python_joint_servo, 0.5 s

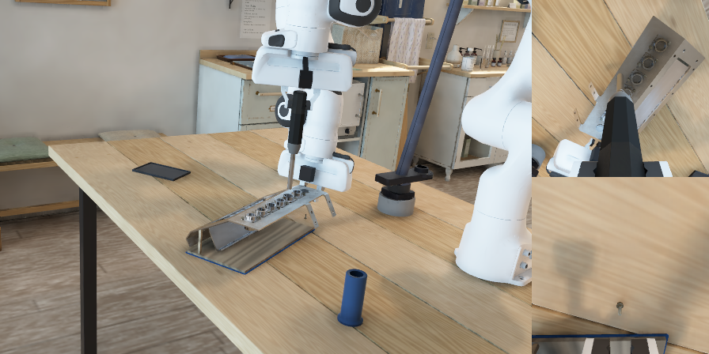R joints 14 14 30 157 -65 10 84, 268 -51 61, 11 5 -99, -41 91 0, 13. L joints -3 -16 29 131 10 63 -102, 475 132 353, 0 -3 -100, 84 -54 1, 28. Camera 1229 1119 595, -54 -78 -31, -83 55 8
right.servo_j([0.253, 0.241, 0.527, 2.738, -1.141, 0.180, 1.462])
right.gripper.move(0.013)
left.servo_j([-0.049, -0.279, 0.508, 2.281, 0.177, 1.103, -1.783])
left.gripper.move(0.028)

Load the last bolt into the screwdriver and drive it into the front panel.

right.servo_j([0.322, 0.322, 0.435, 2.683, -1.331, 0.176, 1.619])
left.servo_j([-0.049, -0.279, 0.508, 2.280, 0.176, 1.105, -1.783])
left.gripper.move(0.000)
